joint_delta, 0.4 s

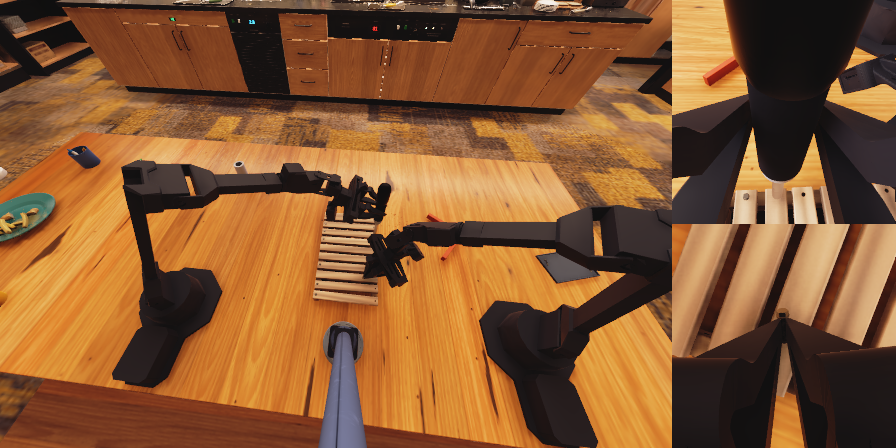R joints 64 13 113 33 41 106, 179 -55 47, -20 41 -89, 91 43 -1, 2. L joints 52 26 89 83 37 80, 330 -77 166, -4 -91 -40, -100 5 -1, 29. Camera -87 8 659, 58 6 -81, 11 -99 0

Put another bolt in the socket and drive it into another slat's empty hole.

R501500501501500500498 L497500500502500502495
